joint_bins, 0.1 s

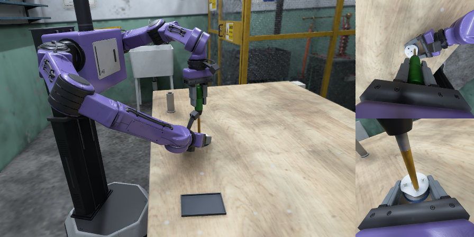R joints 78 50 66 86 9 -38 75, 542 -113 20, 21 88 -43, 97 -23 0, 65. L joints 104 -19 68 40 -29 -101 -147, 542 -133 180, 0 0 -100, -80 -60 0, 30. Torso joints 701. Camera 683 -969 469, -24 89 -38, 97 24 -5

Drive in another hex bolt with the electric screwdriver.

128 128 128 128 128 128 128 163 128 128 128 128 128 128 128 0 128
